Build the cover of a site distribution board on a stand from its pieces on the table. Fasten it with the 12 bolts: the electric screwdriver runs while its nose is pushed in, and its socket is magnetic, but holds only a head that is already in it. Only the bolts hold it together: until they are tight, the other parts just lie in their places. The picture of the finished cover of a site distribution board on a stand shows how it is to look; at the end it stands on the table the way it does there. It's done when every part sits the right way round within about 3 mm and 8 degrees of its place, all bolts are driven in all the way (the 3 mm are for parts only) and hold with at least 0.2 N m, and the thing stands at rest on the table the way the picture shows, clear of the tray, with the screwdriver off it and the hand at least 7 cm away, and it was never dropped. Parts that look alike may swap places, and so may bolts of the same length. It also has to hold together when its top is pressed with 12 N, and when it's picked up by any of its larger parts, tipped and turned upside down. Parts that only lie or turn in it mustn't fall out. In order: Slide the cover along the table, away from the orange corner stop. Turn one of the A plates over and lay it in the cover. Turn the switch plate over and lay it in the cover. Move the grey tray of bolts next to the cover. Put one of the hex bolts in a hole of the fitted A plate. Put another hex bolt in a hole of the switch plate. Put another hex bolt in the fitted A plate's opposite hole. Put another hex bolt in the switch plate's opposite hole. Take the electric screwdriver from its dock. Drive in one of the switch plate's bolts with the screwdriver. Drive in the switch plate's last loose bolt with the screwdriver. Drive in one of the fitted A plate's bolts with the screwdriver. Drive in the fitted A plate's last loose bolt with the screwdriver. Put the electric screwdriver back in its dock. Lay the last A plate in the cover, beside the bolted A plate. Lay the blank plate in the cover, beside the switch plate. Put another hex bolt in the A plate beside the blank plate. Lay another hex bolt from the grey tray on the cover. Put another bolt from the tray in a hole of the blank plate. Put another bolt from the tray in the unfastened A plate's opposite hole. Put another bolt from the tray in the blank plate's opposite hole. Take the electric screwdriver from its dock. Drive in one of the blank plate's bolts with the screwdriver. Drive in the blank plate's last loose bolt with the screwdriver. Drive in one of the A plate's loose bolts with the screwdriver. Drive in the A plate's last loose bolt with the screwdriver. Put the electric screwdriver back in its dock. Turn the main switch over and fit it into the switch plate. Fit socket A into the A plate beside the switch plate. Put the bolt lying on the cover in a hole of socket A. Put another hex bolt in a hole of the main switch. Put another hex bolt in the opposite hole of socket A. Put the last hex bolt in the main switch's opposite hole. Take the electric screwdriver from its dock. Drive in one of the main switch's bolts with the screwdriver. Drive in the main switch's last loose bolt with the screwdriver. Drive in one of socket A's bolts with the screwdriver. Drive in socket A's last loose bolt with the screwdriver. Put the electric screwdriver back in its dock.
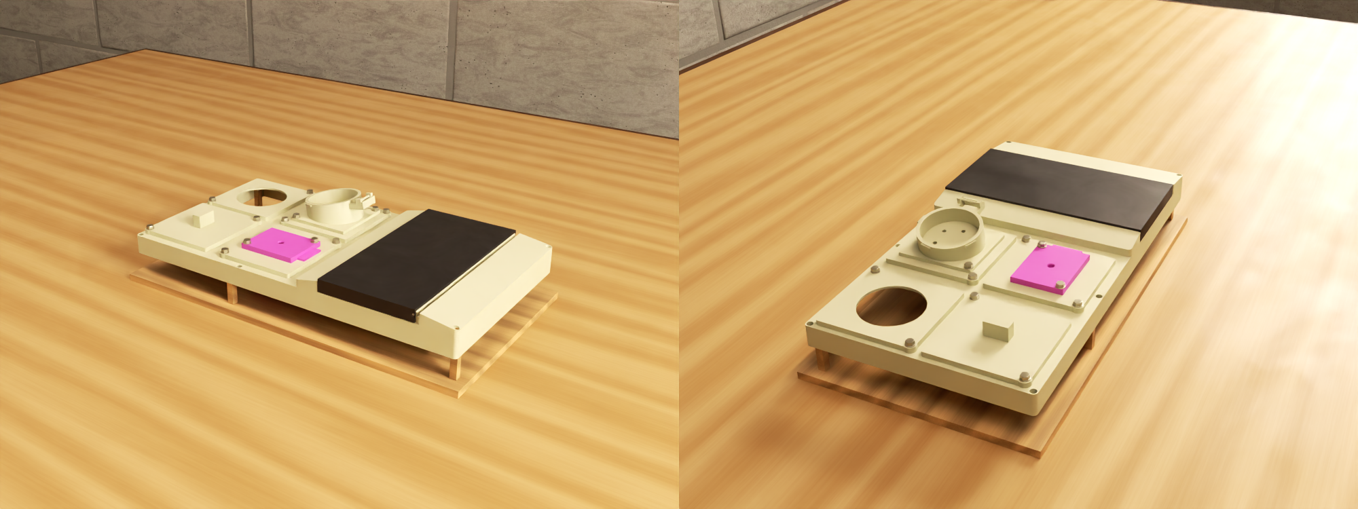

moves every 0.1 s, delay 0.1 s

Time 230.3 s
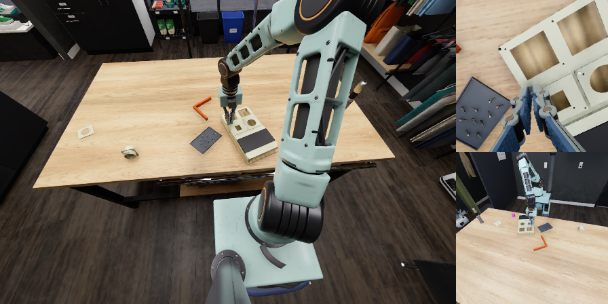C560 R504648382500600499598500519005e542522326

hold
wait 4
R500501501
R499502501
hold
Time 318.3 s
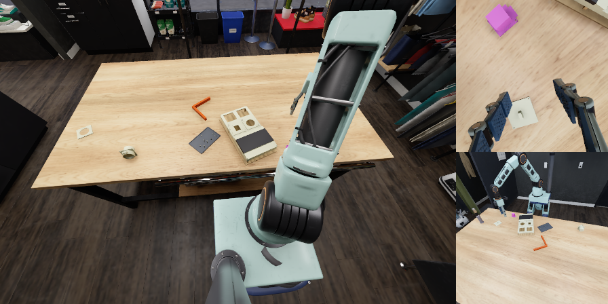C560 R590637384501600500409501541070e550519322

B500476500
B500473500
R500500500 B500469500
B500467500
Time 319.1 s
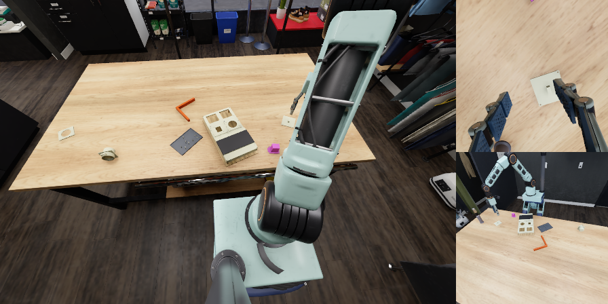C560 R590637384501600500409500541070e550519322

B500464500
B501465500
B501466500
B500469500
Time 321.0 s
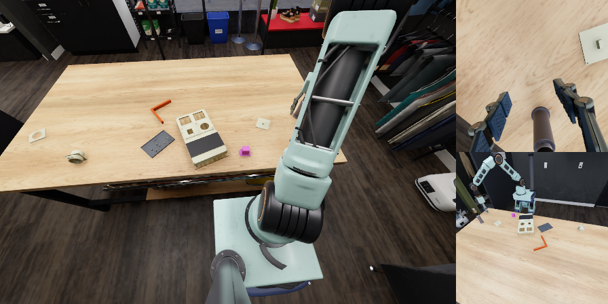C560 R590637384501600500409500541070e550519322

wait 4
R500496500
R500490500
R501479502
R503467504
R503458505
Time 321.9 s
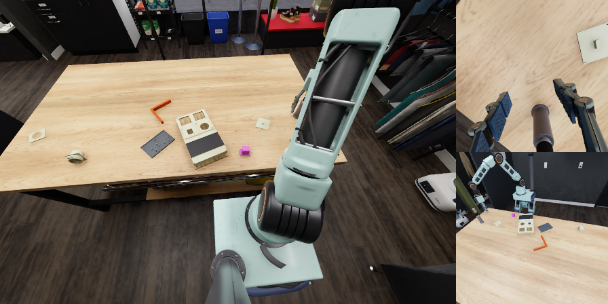C560 R590633384501600500409500541070e549517320

R502456504
R502455504
R502454505
R503455506
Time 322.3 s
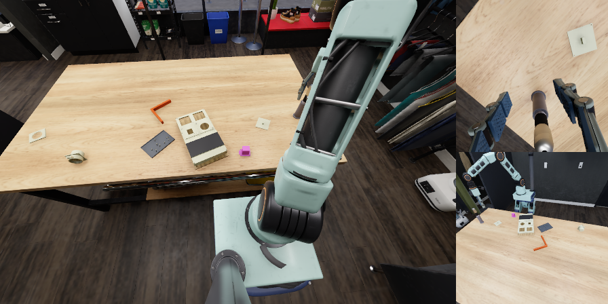C560 R591612387501600500409500541070e548513315

R504455509
R506462513
R508471519
R510486524
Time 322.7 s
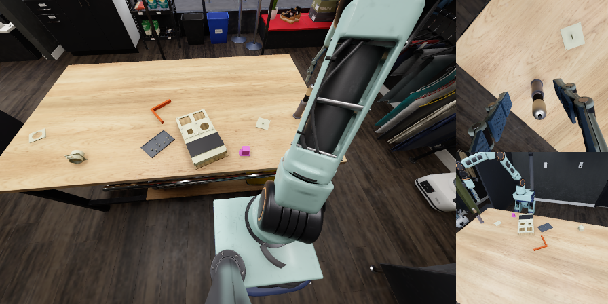C560 R593593391501600500409501541070e549513315

R512498528
R512514526
R510528521
R508534517
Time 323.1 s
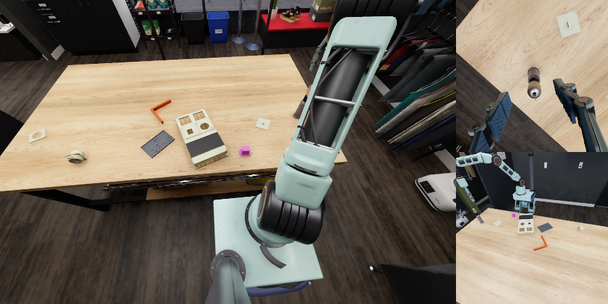C560 R598591401501600500409501541070e554523325

R507532514
R505525512
R504515510
R502506506
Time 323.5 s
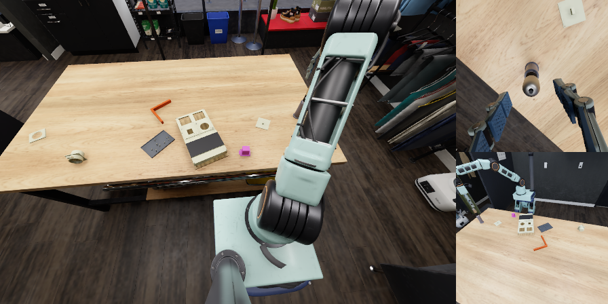C560 R601603407500600499409500542070e558531331

R501502503
hold
hold
hold
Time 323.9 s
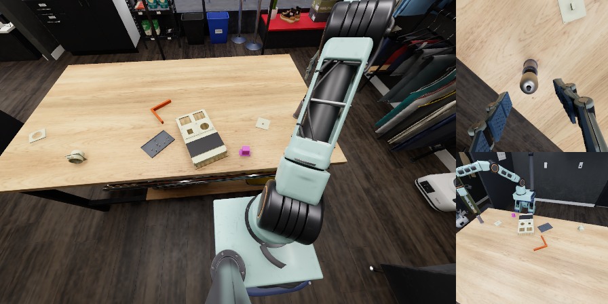C560 R601606409500600500409500541070e558533332

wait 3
R500502499
R501506498
R502512498500499500503
R502520498
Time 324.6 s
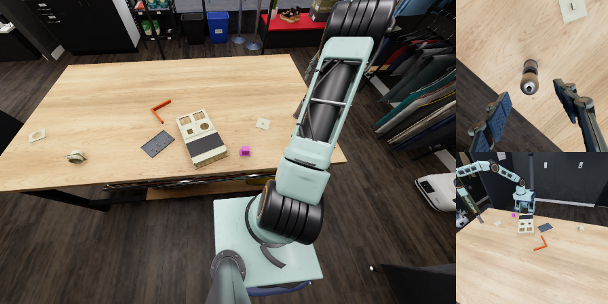C560 R602607409501600500409500541070e558533332

R502527498500500500490
R501531499
R500532500501500500489
R499534500
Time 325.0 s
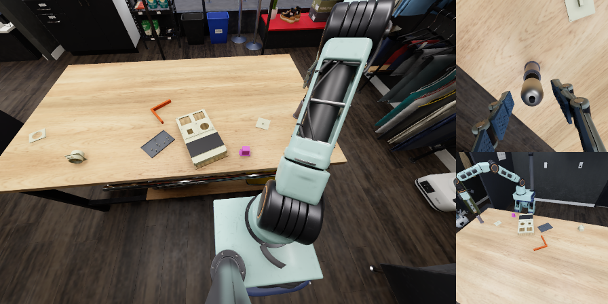C560 R602618408500600500409500541065e558534333

R499532499500500500497
R500527499
R500522500
R501513500
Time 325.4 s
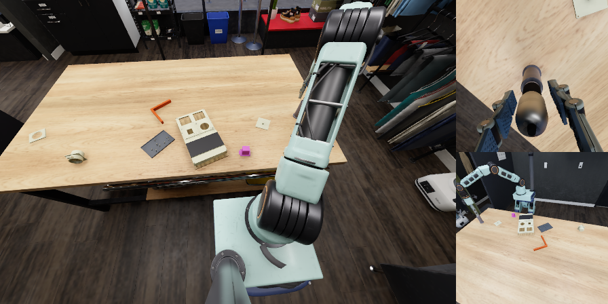C560 R602632408500600500409500541054e559537335

R500507500
R500503500
hold
R500500500500500500503
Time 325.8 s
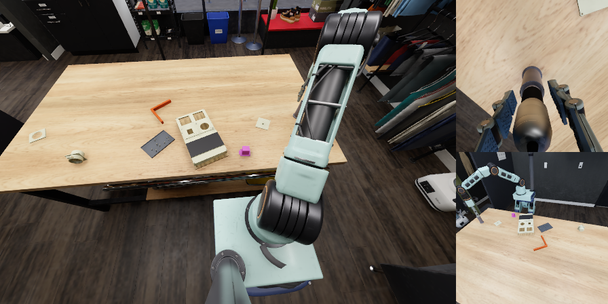C560 R602636408500600500409500541054e559538336

hold
hold
R500500500500500500496
hold
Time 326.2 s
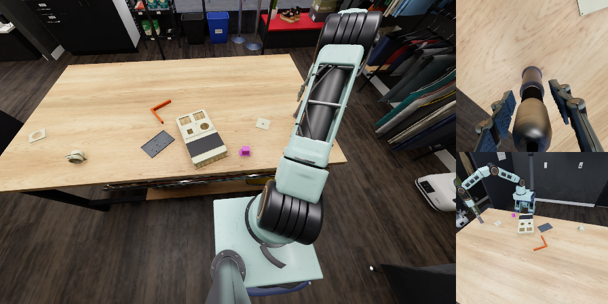C560 R602636408500600500409500541057e559538336

hold
hold
hold
R500500500500500500468
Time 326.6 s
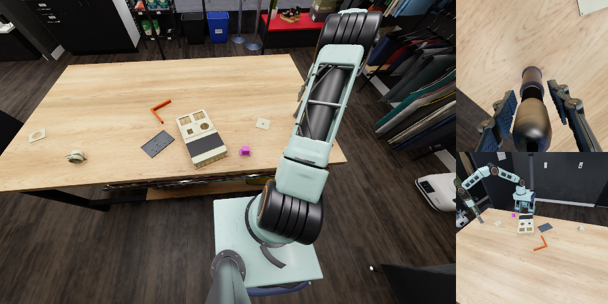C560 R602636408500600500409500541052e559538336

hold
hold
hold
hold
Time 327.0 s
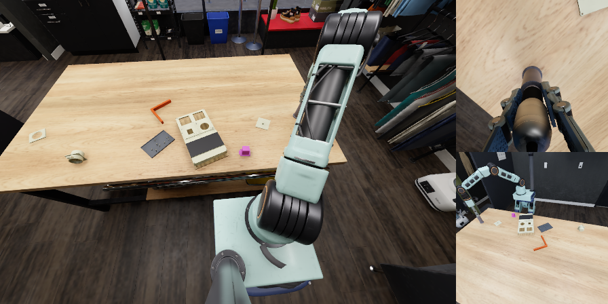C560 R602636408500600500409500541031e559538336

hold
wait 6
R500500500
R500496500
R500490500
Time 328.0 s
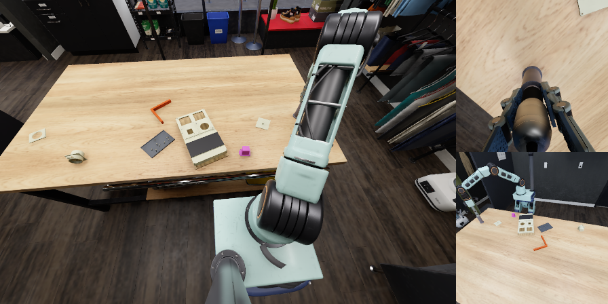C560 R602636408500600500409500541031e559538336

R500477501
R502466501
R502461500
R501461500
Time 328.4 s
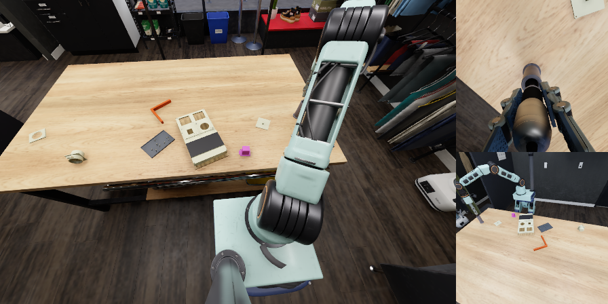C560 R602625408500600500409500541031e559536334

R498463499500499500500
R495466498500498500500
R484477495500494500500
R470490492500489500500
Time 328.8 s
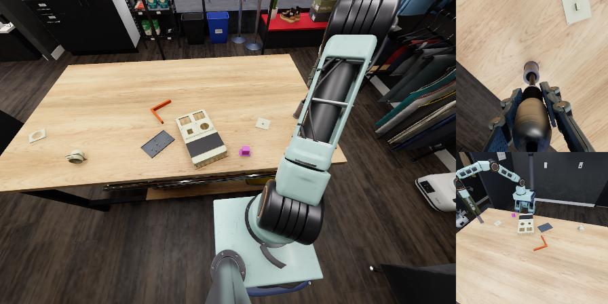C560 R601610408500600501408500539031e558532331

R459498490500485500500
R454501489500483500500
R454502487499483500500
R454502486499483500500
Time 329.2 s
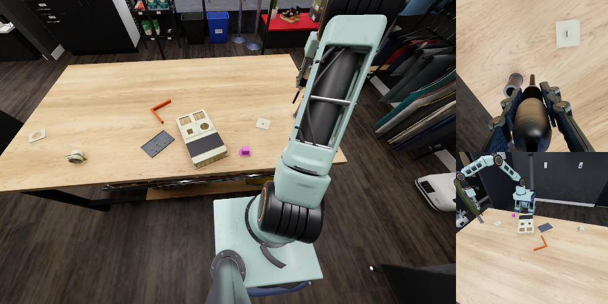C560 R583610403500600501401500516031e549521324

R454502486500483500500
R454503485500483501500
R453503485499482501500
R454503487499483500500
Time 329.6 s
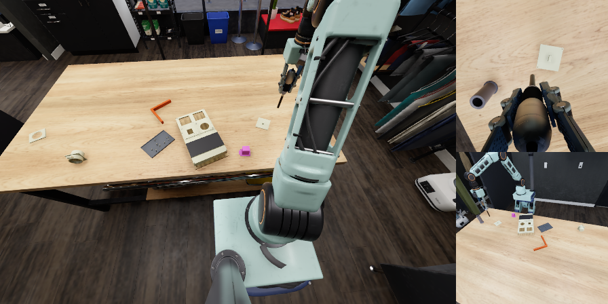C560 R563611396500600501400500490031e541513316

R453503487499483500500
R453502487500483501500
R453503486500483501500
R453504486500482500500
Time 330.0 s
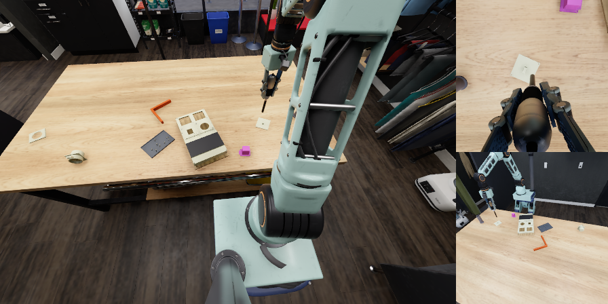C560 R542613390500600501407500464031e535508310

R454503486499483500500
R452503486499483500500
R452503486500483501500
R453504486500482501500
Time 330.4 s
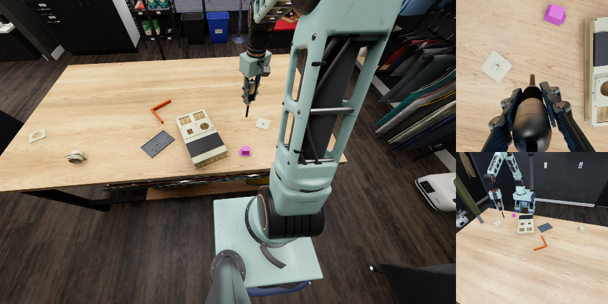C560 R524614385500600500417500444031e530506306

R455504486500483500500
R454503486500483500500
R453503485500483501500
R455503485500483501500e485501498
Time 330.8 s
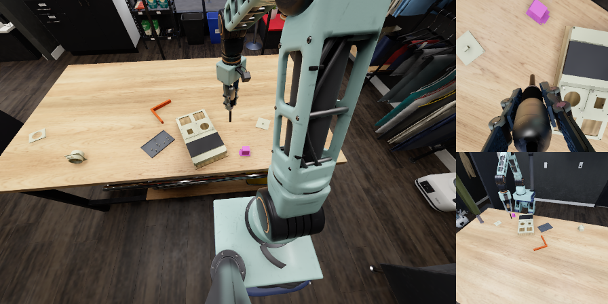C560 R501617378500600501437501422031e525505303

R455504486499483500500
R454504486500483500500
R454503487500483501500
R455503488500483501500
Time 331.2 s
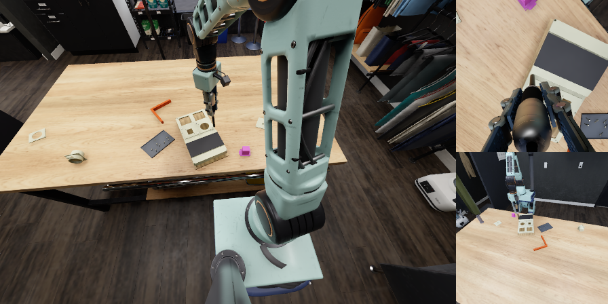C560 R481619371500600500460500409031e519506303

R459504490500485500500
R465504490500487501500
R476504492500491501500
R490504496500496501500
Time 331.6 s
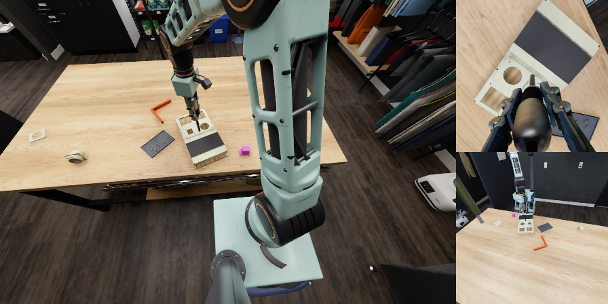C560 R464621366499600500480500402031e513508305

R498503499
R501501500
hold
hold
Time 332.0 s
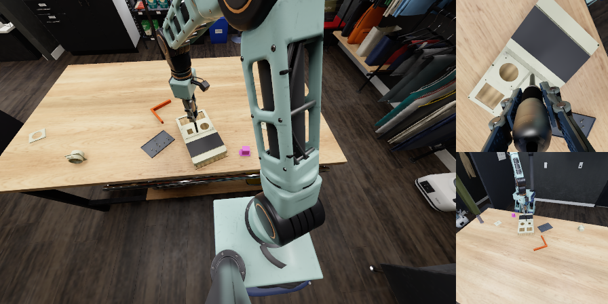C560 R463622366499600500482500402031e512509306

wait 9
R499500499501500499500
R498501498
R498501498500500499500
hold
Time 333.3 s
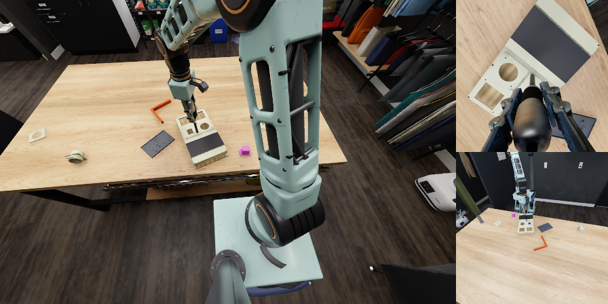C560 R463622366500600501482501402031e511509306

R500501500
R500501500
R500501500
R500501500
